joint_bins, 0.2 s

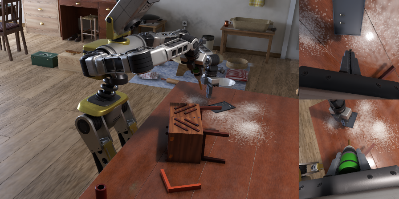R joints 106 14 -90 93 -66 58 -12, 401 126 323, 0 58 -81, 100 0 0, 37. L joints 76 77 -89 109 -97 79 83, 384 373 101, 0 -1 -100, 78 -63 0, 2. Torso joints 394. Base. Camera 987 -1352 885, -45 79 -41, 86 50 2

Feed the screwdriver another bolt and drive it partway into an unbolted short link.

128 127 128 127 128 128 128 0 130 128 132 132 130 134 82 0 128 128 128 128
